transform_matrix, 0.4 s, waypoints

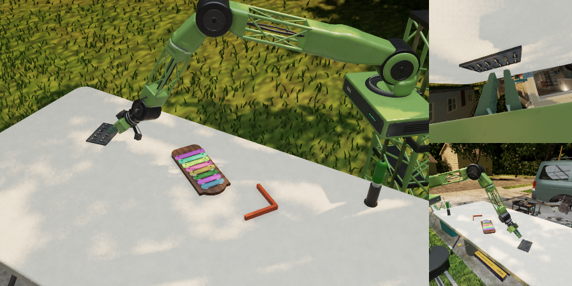R 1136 -250 49, 65 -43 -63, 55 83 0, 14. Base. Camera 979 1360 1123, -14 -80 -59, -99 17 1
matrix: -0.526 0.554 0.645 1.136 0.347 0.833 -0.432 -0.250 -0.776 -0.003 -0.630 0.049; gripper: 0.014
base: 0.000 0.000 0.000

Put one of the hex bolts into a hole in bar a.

matrix: -0.475 0.558 0.680 1.162 0.322 0.830 -0.456 -0.247 -0.819 0.003 -0.574 0.027
